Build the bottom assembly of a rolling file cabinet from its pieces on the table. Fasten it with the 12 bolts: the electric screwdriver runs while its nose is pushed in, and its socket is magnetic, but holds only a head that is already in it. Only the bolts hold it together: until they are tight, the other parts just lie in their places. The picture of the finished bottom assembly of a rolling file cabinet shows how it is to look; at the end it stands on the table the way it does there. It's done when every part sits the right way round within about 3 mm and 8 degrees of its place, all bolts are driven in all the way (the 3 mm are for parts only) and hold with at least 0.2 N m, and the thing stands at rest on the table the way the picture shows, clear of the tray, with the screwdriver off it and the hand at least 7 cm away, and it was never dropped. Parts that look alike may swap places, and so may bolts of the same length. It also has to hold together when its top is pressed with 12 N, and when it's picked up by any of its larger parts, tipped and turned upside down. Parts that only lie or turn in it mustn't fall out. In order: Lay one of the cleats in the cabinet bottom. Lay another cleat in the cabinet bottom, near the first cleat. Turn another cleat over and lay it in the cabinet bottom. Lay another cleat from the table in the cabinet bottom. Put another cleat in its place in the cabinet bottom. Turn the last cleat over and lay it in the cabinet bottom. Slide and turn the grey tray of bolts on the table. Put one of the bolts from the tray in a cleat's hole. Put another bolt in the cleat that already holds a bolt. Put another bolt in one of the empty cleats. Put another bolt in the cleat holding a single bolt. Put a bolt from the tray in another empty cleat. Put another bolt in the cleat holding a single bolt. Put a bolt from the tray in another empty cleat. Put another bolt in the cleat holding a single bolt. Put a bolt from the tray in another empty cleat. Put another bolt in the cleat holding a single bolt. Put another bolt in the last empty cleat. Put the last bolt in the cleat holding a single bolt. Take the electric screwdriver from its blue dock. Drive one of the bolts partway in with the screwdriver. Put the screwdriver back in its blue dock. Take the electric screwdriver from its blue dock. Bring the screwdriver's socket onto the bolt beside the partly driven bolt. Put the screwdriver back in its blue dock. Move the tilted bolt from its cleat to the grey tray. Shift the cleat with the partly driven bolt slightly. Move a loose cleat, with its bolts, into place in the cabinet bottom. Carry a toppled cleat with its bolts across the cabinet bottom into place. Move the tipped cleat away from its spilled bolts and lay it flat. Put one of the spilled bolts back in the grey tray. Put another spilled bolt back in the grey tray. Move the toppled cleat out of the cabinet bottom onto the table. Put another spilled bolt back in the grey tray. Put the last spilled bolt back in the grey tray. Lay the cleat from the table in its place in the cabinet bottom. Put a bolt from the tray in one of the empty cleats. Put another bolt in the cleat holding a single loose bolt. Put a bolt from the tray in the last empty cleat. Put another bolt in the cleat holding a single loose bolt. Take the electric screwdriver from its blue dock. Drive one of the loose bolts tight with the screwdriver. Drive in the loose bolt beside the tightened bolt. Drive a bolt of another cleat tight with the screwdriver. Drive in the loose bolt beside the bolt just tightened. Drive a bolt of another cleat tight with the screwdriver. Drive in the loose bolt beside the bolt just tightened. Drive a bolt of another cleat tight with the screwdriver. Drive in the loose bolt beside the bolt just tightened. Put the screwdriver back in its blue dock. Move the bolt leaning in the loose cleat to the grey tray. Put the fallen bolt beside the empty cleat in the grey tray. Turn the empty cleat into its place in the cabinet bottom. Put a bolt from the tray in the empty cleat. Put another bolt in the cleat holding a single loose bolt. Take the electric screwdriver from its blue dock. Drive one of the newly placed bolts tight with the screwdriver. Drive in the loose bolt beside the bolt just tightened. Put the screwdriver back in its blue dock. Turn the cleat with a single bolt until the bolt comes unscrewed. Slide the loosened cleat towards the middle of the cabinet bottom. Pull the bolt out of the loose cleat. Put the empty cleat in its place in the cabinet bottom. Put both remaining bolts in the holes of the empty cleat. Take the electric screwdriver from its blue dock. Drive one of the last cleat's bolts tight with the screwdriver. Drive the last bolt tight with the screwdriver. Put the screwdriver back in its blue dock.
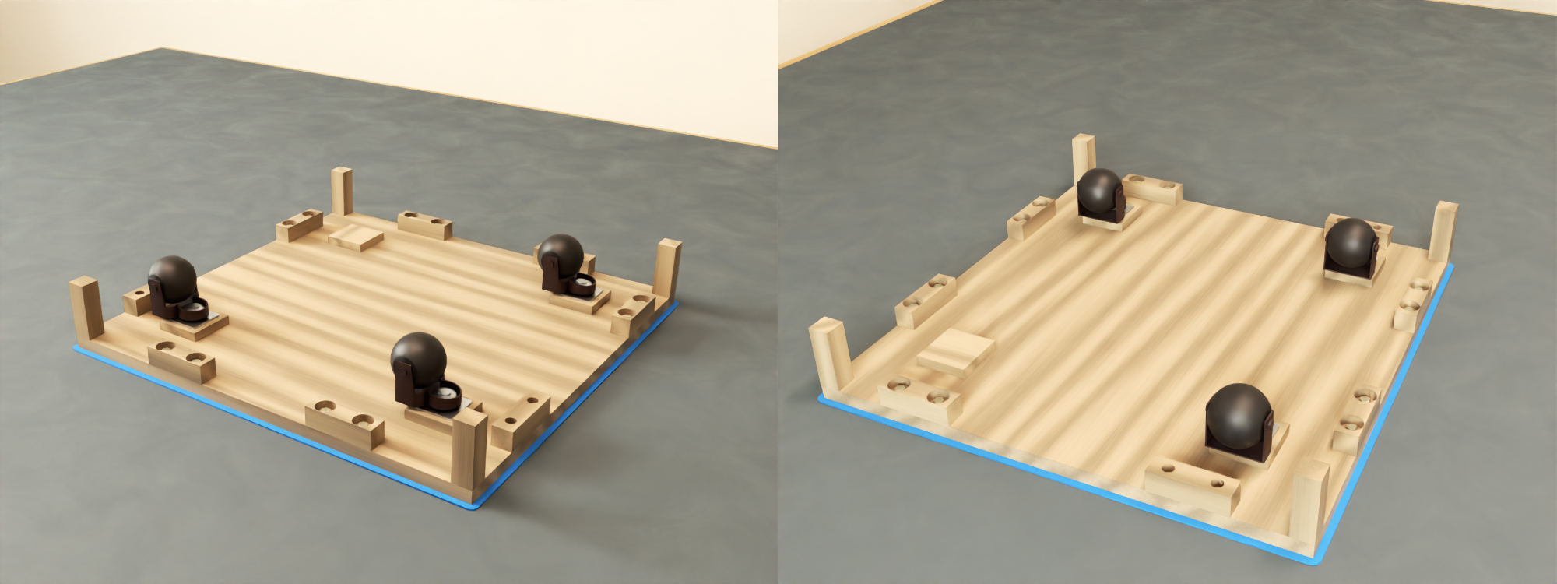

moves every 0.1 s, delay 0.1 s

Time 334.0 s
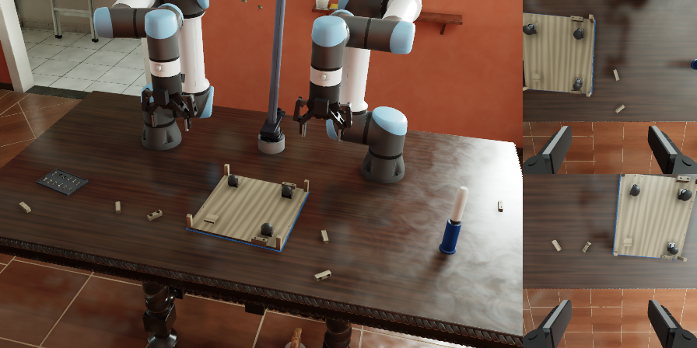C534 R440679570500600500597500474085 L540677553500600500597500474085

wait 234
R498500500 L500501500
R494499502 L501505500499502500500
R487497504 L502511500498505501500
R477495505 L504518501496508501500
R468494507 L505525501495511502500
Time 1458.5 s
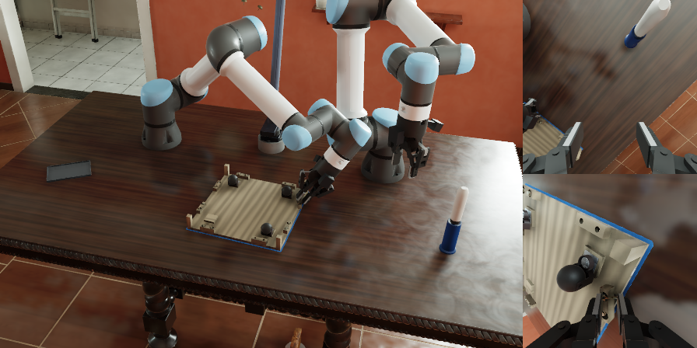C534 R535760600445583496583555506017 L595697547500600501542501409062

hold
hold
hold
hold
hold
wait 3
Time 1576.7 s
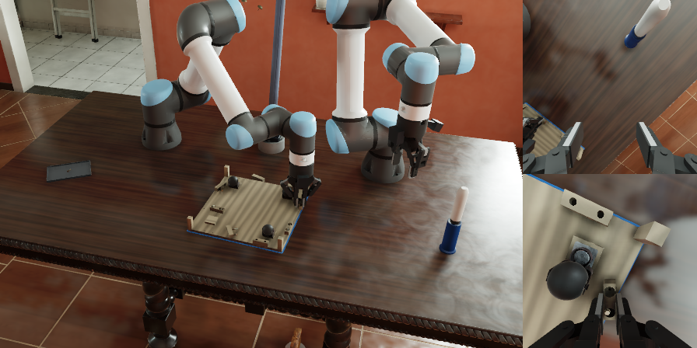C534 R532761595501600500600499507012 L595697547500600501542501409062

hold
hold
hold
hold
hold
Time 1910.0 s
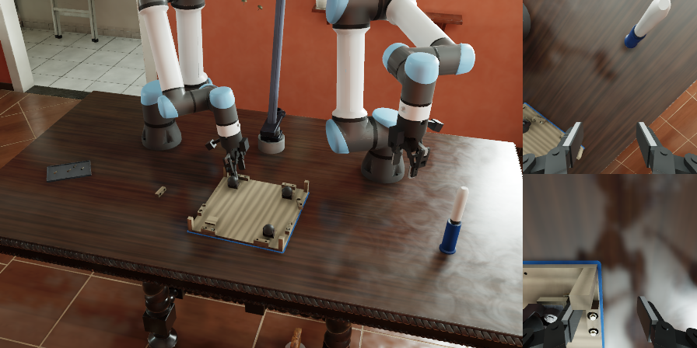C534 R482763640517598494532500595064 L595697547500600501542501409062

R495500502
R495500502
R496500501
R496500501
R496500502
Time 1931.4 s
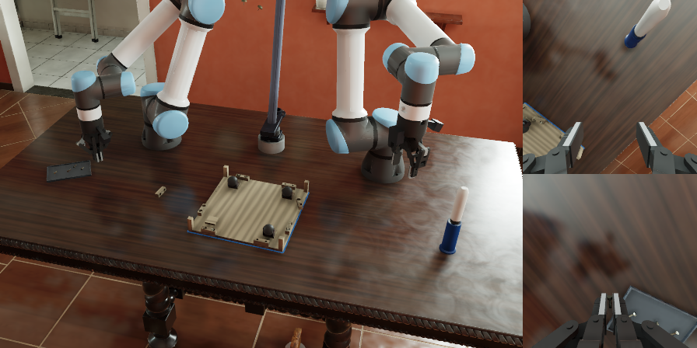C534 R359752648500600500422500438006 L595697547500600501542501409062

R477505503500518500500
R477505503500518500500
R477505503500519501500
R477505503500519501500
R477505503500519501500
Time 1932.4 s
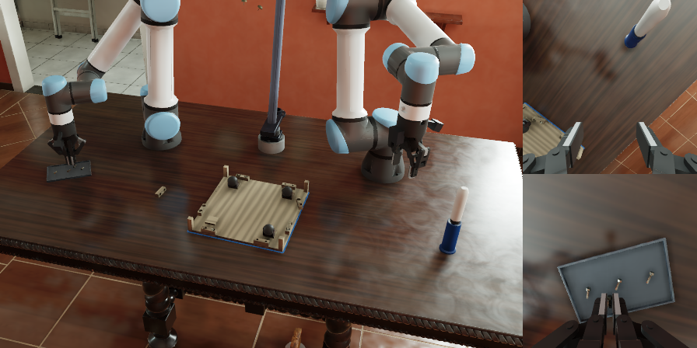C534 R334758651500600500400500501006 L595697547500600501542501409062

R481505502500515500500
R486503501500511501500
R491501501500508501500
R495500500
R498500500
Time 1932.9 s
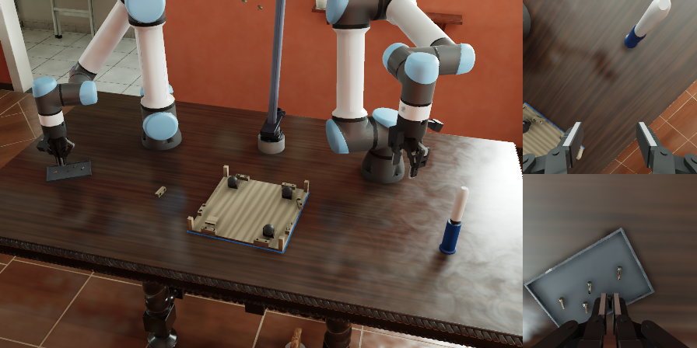C534 R326759652500600500403500524006 L595697547500600501542501409062

R500500500500500500500
hold
R500500500
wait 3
R500502500
R500504500
R501505500
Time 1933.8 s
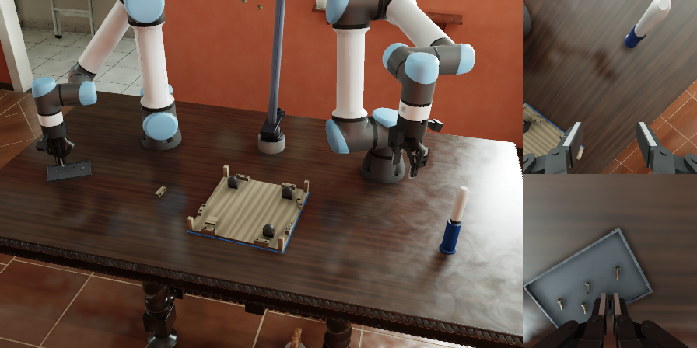C534 R326760652500600500403500524006 L595697547500600501542501409062

R501505500
R500506500
R500506501
R500506501
R500504500
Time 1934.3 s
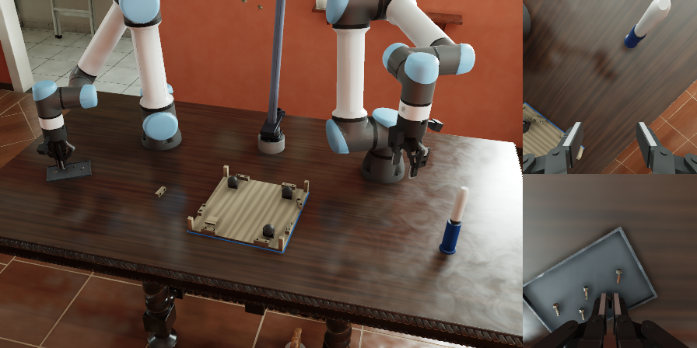C534 R326763653500600500403500524006 L595697547500600501542501409062

R500500500
hold
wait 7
R500500500500500500514
R500500500500500500507
hold
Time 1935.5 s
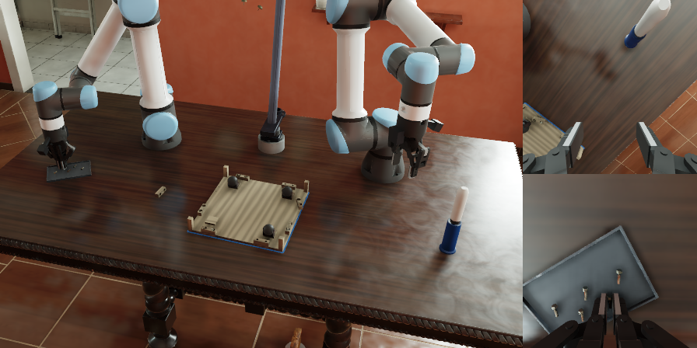C534 R326763653500600500403500524020 L595697547500600501542501409062

hold
hold
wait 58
R500498500
R500495499
R501493499500498500500
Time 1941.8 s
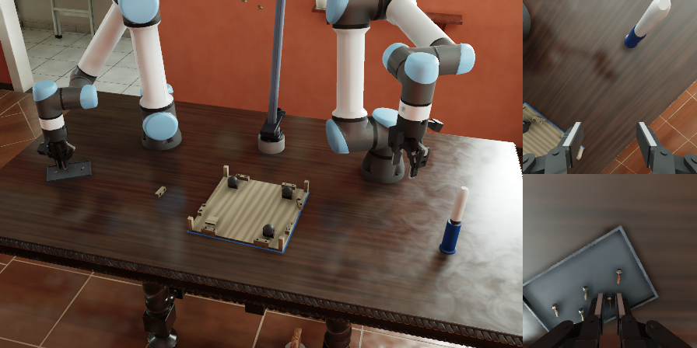C534 R326762652499600500403500524013 L595697547500600501542501409062

R504492499499495500500
R506491497498492500500
R508491495497489500500
R511494495497485500500
R513496495496483500500
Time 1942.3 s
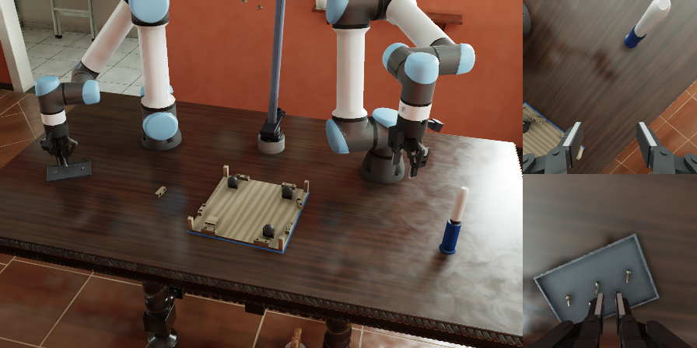C534 R330758651500600496400500506013 L595697547500600501542501409062

R514497494496482500500
R514497494496482499500
R514498494496482499500
R513498494495482499500
R514497495496482499500
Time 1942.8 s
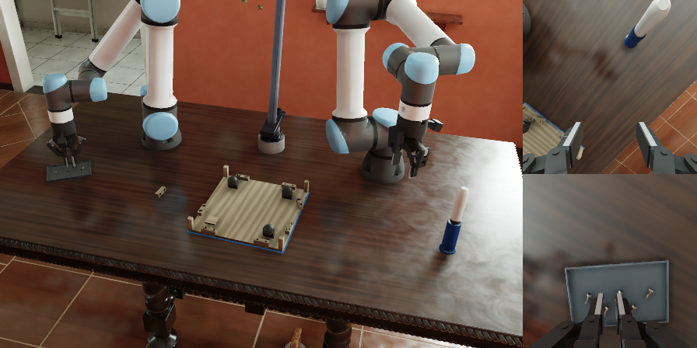C534 R337756647503599488404499472013 L595697547500600501542501409062

R514497495496482498500
R514497495496482497500
R514496495496482497500
R514496495496481497500
R514497495497481497500
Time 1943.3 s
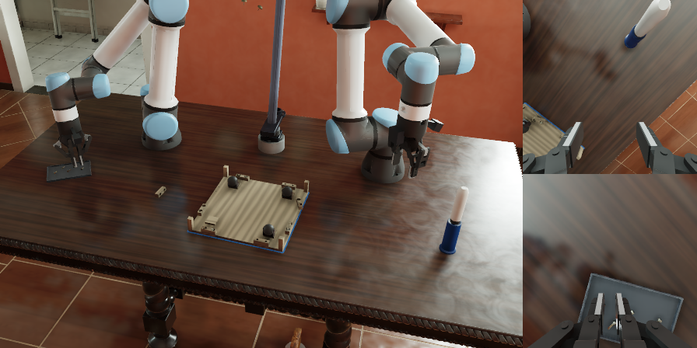C534 R345755645511598484419500441013 L595697547500600501542501409062

R514497495497482497500
R513497495497482497500
R513497495497482496500
R514497495497482496540
R514497495498482496540
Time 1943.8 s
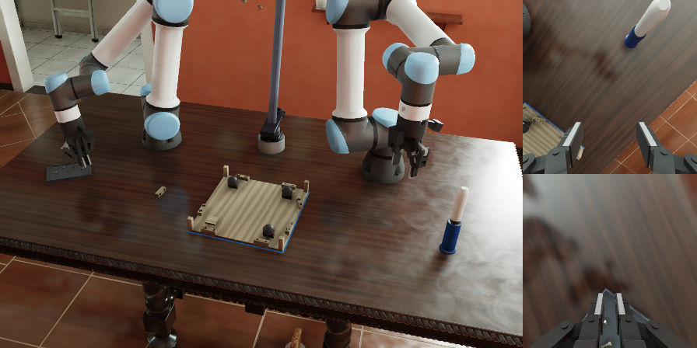C534 R353753642522596484444499417027 L595697547500600501542501409062

R514498496498482496535
R514498495498482496500
R514498495499482496500
R514499495499482495500
R513500495499482495500
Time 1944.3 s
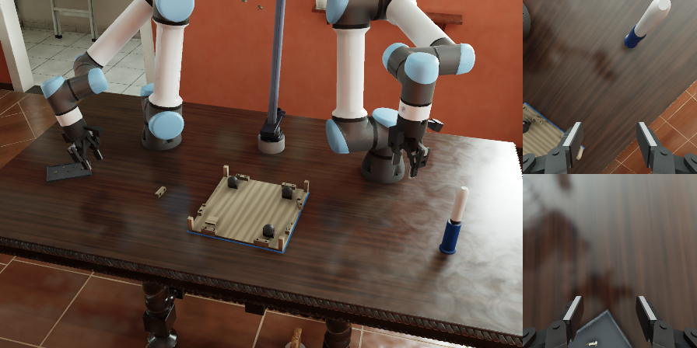C534 R360752639534594491475500403062 L595697547500600501542501409062

R513500496499482495500
R514499496500482496500
R514498495500482496500
R515498495500482495500
R514498496500482495500
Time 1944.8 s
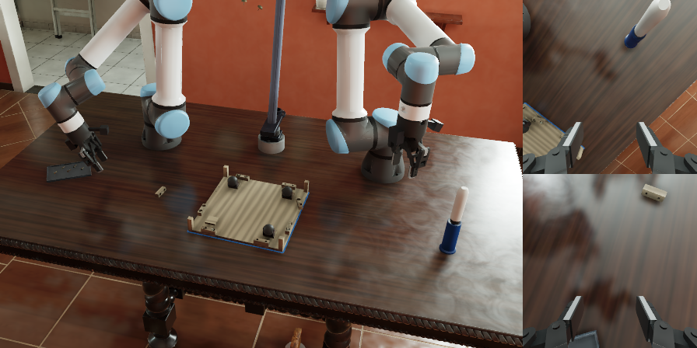C534 R368752637542591504510500400062 L595697547500600501542501409062

R514499496501482495500
R513500496501482496500
R513500496501482496500
R513500495502482496500
R513500496502482496500
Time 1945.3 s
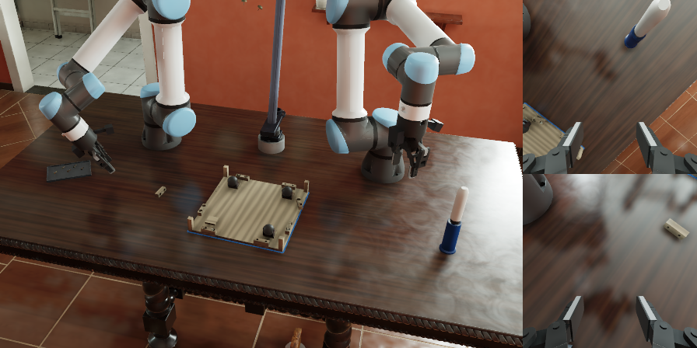C534 R375751634544587521543500410062 L595697547501600501542501409062

R513500496502482496500
R513500496502482496500
R514501496503482496500
R513501496503482497500
R513501495503482497500
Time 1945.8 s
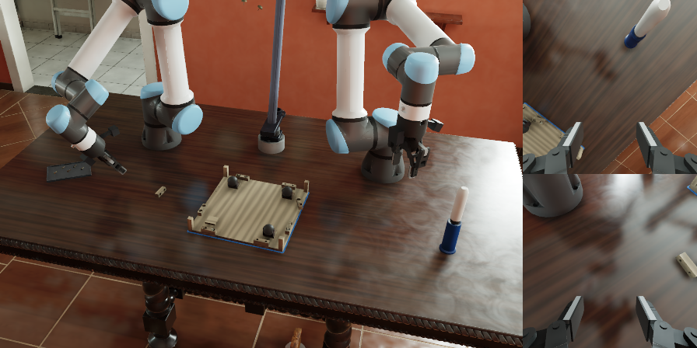C534 R383752632539583540571500430062 L595697547501600501542501409062

R512500495503482497500
R513500495503482497500
R513500495504482498500
R513501496504482498500
R513501496504482498500
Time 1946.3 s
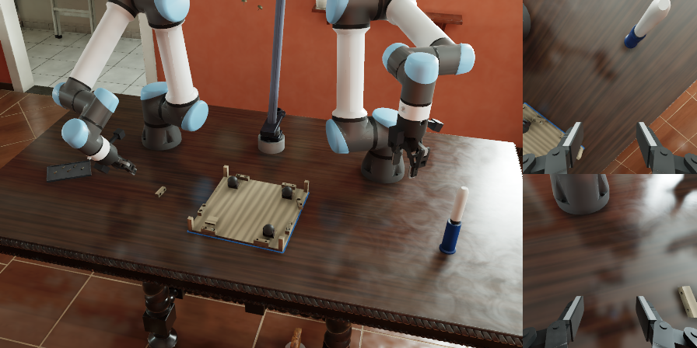C534 R389752629526578557591500458062 L595697547501600501542500409062

R513501496504482498500
R513501496504482499500
R513502496504482499500
R512502495504482499500
R511502495504482500500
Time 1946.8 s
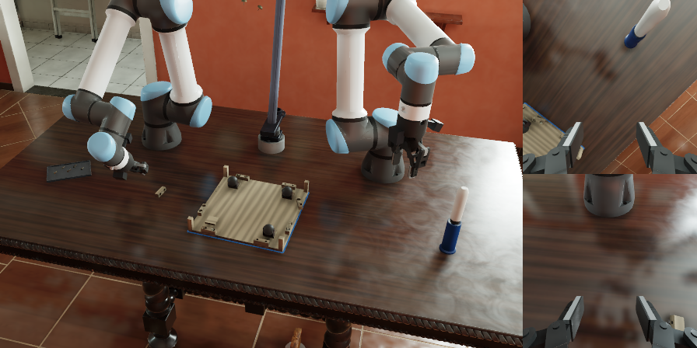C534 R396753627506573568600500491062 L595697547501600501542500409062

R512502495504482500500
R513502494504482500500
R513502494504482501500
R512503495504482501500
R511503495504482501500
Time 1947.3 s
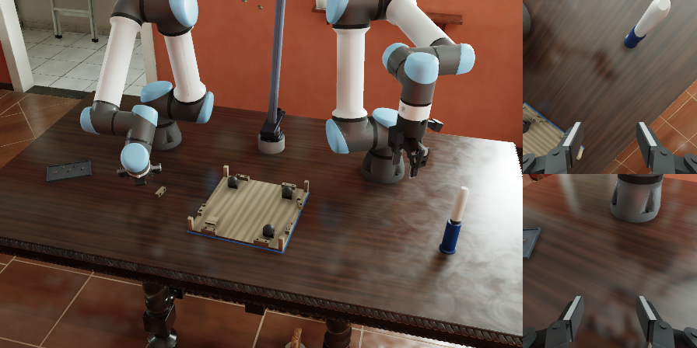C534 R403753624483568572598501522062 L595697547501600501542500409062

R512503495504482501500
R512503494504482502500
R512503494504481502500
R512503494503482502500
R512503494503482502500
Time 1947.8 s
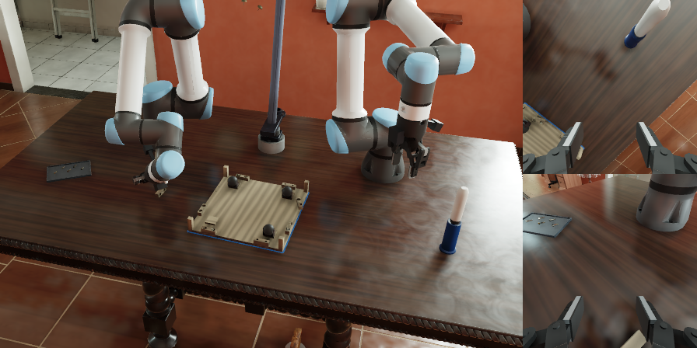C534 R410755620455561565582500557062 L595697547501600501542501409062

R512502495503482503500
R512502494503481503500
R512503494503481503500
R513503494502482503500
R512502494502483504500
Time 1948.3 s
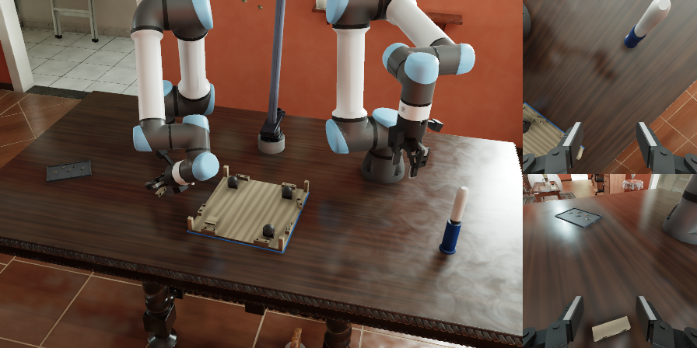C534 R416757617432555549559500581062 L595697547501600501542501409062

R510502494502484503500
R508502495501487503500
R506501497500490502500
R504501499500494501500
R502500500
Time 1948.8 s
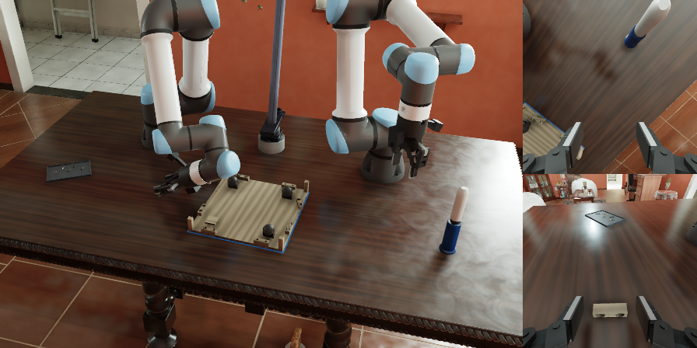C534 R420757615421550534540500592062 L595697547500600501542501409062

R501500500500499500500
hold
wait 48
R499501500
R499504500
R498507500
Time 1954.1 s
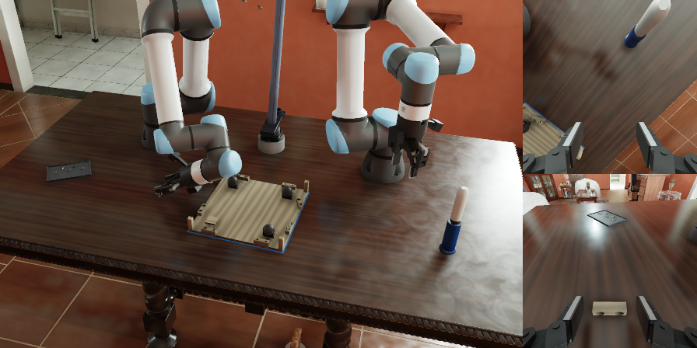C534 R420758615420550533539500592062 L595697547500600501542501409062

R498509501
R499510501
R499509501
R499506500
R500504500
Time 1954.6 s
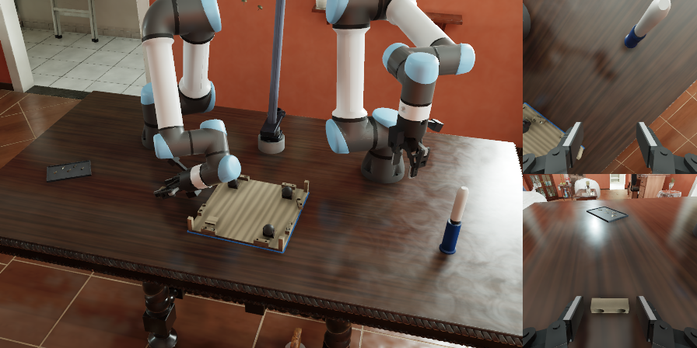C534 R420762615420550534539500592062 L595697547500600501542501409062

R500502500500501500500
hold
R500500500500500500500
R500500500500500500472
hold
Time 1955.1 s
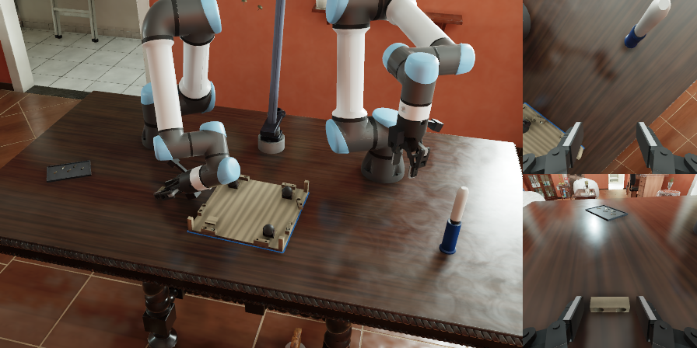C534 R420763615420550534540500592062 L595697547500600501542501409062

hold
hold
hold
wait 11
R500498500
R500496500
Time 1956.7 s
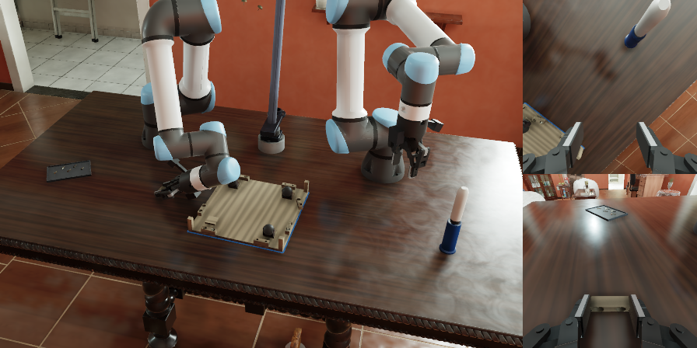C534 R420763615421550534540500592045 L595697547500600501542501409062

R502493500500499499500
R503491500499499497500
R506489501497500494500
R509489501496500491500
R513491501495500488500
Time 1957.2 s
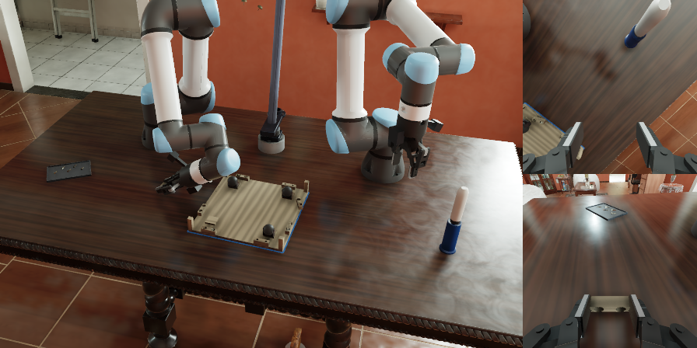C534 R422758615425558531539501592045 L595697547500600501542501409062

R515494502494499484500
R516496502493499482500
R517497501493499482500
R518498501493499482500
R518498502492499481500
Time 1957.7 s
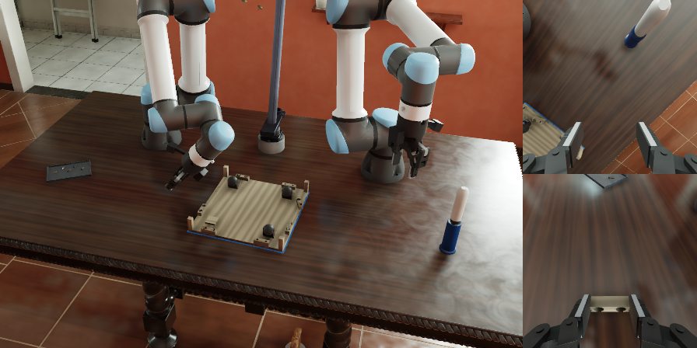C534 R431756616446581522537500593045 L595697547500600501542501409062

R518498503493499481500
R517498503493499482500
R517499503493500482500
R517499502493500481500
R517499502493499481500
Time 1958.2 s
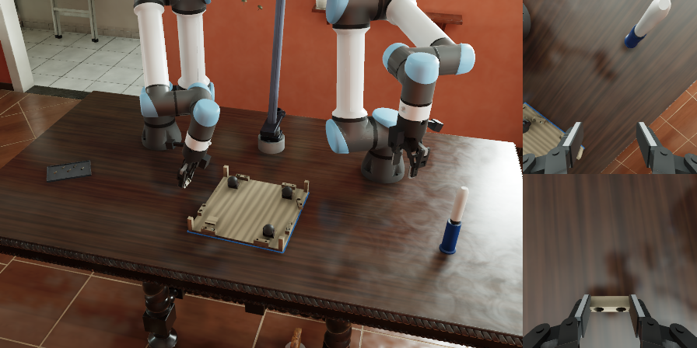C534 R441755618476597509536500593045 L595697547500600501542501409062

R518500502493499481500
R519500502494499482500
R519501502494499482500
R518502502494499481500
R518503502493499481500
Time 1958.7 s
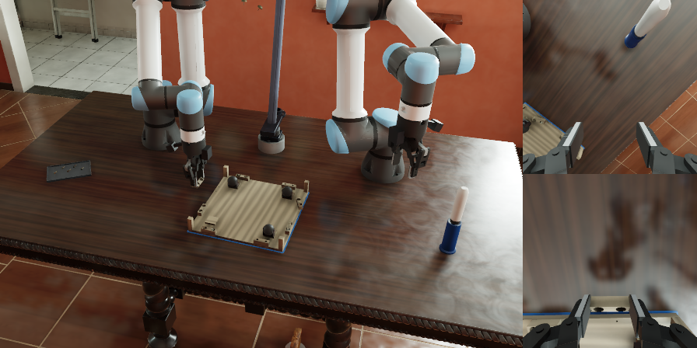C534 R451755618509600496534500594045 L595697547500600501542501409062

R518503503494499481500
R518502502494499481500
R517502501494500482500
R515502502495500485500
R511502502497499488500
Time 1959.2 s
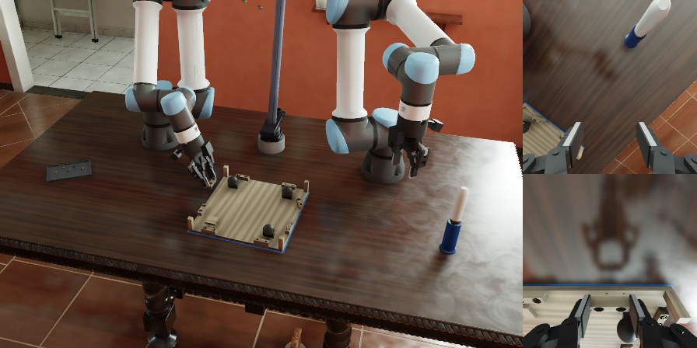C534 R460756619540591486532501595045 L595697547500600501542501409062

R507502501498499491500
R504501501499500495500
hold
hold
R500501500500500500500
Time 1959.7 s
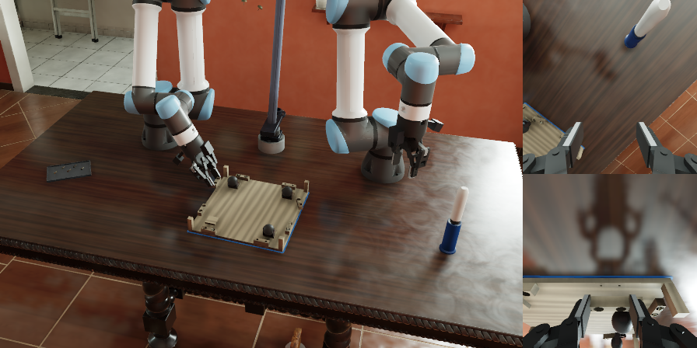C534 R462756620547587484532500595045 L595697547500600501542501409062

hold
hold
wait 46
R500501500
R501503500
R501504500
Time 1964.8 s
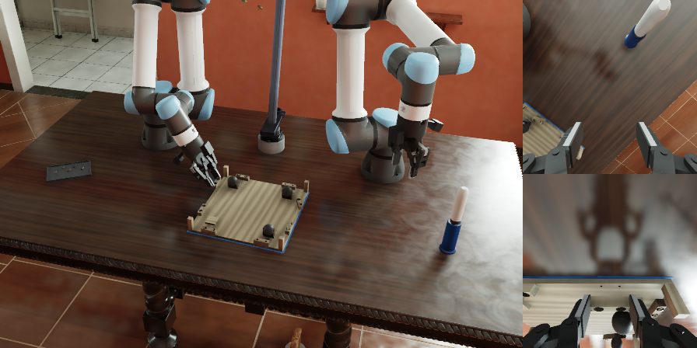C534 R462757620547587484532500595045 L595697547500600501542501409062

R500505500
R500505499
R500505499
R500505500
R500506500
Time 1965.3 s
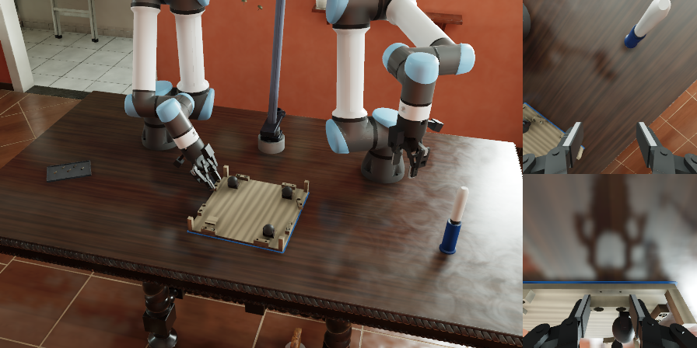C534 R463759620547587484532500595045 L595697547500600501542501409062

R500505500
R500505500
R500504500
R500500500
hold
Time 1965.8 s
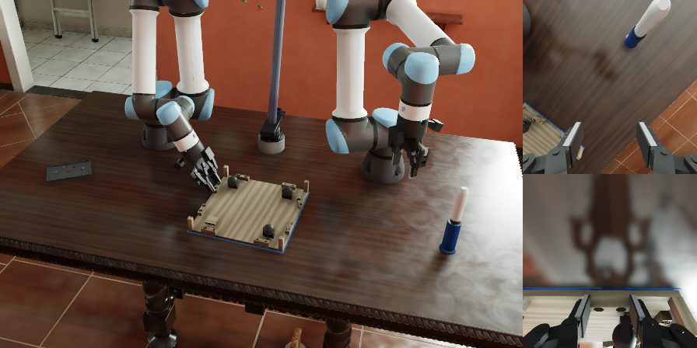C534 R463761620548586484532500595046 L595697547500600501542501409062

hold
hold
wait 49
R500500500500500500515
R500500500500500500509
hold
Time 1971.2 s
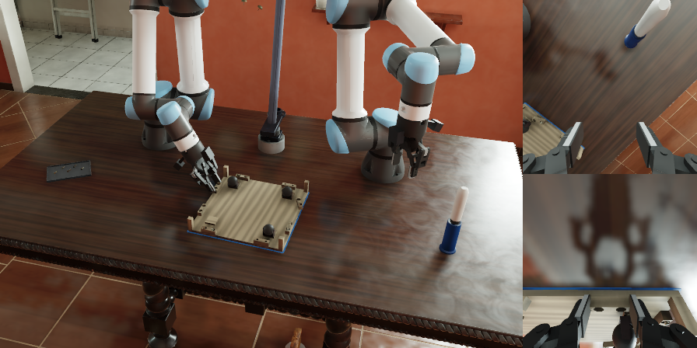C534 R463761619547587484532500595054 L595697547500600501542501409062

hold
hold
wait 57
R500499501
R500496501
R500492501
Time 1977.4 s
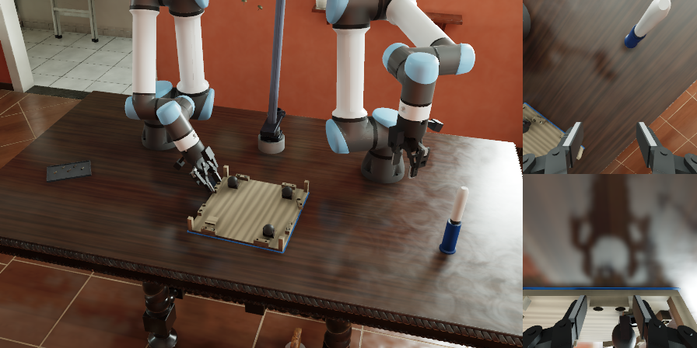C534 R463761620547587484532500595055 L595697547500600501542501409062

R499486501500502501500
R495481501501503503471
R487479501502505506500
R479479502504508509500
R469483503505511511500
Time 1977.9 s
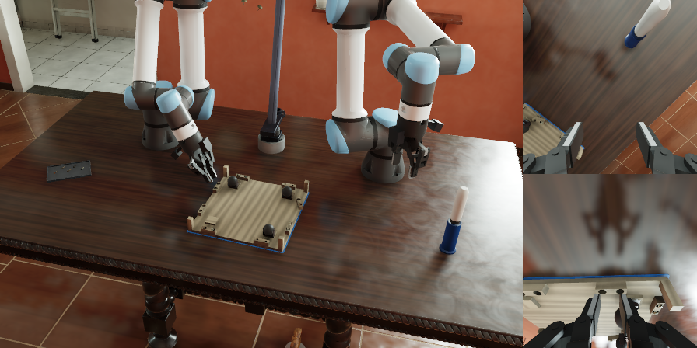C534 R457751621539591483539501592026 L595697547500600501542501409062

R461489504506512512500
R457496506507512513500
R454499506508513513500
R453500506509513513500
R452500507510513513500
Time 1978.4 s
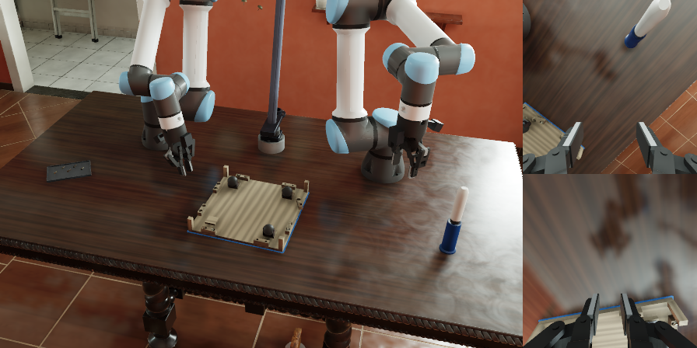C534 R434748624515598489560500580026 L595697547500600501542501409062

R453501507510513512500
R453502506510513512500
R453501505511513511500
R452501505511513511500
R451501505512513511500
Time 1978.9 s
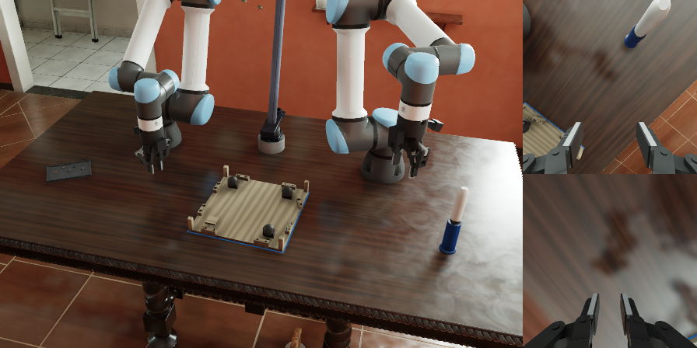C534 R409749627495600506577500564026 L595697547500600501542501409062

R451501506513513510500
R452501506513513509500
R452501506513512508500
R452501507513512508500
R452501507513513507500
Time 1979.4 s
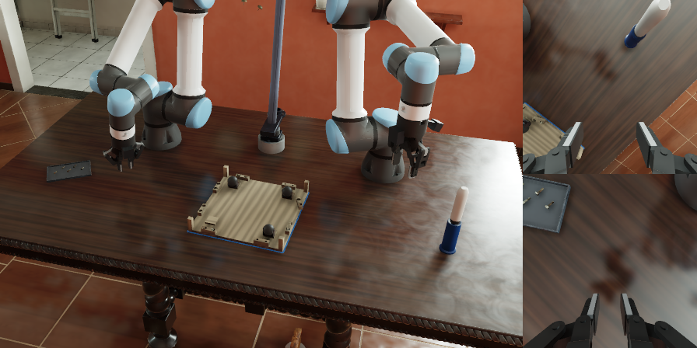C534 R383749631486594531590499544026 L595697547500600501542500409062

R452502506514513507500
R453502506514512506500
R454502506514512505500
R455502506515513505500
R455503506515513504500
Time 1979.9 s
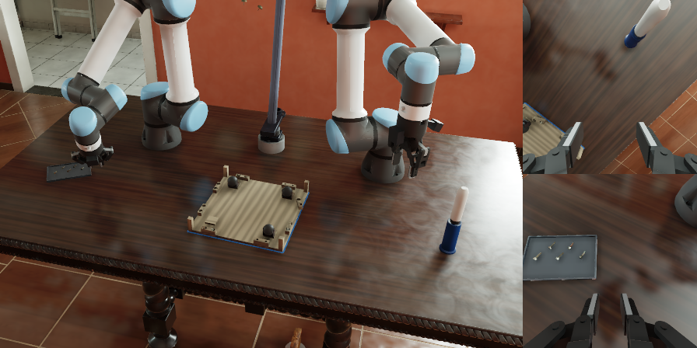C534 R358749634488582556598500521026 L595697547500600501542500409062

R454503507515513503500
R454502507515512502500
R454503507515512501500
R458506506515512500500
R464511506514512500500
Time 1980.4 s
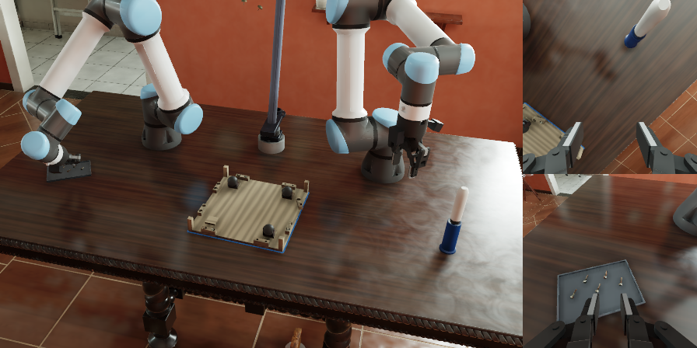C534 R334751638503564577600500497026 L595697547500600501542501409062

R472514504512511500500
R479515502510508499500
R488513501507505499500
R495510500504503500500
R498505500502501500500
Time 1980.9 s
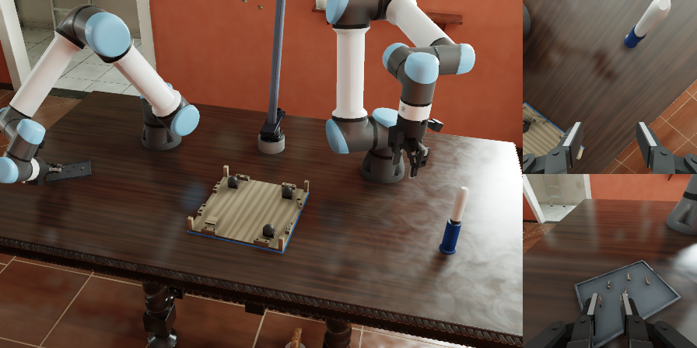C534 R324757639514551585599500483026 L595697547500600501542501409062

hold
hold
hold
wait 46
R500500501500501500486
R500501504
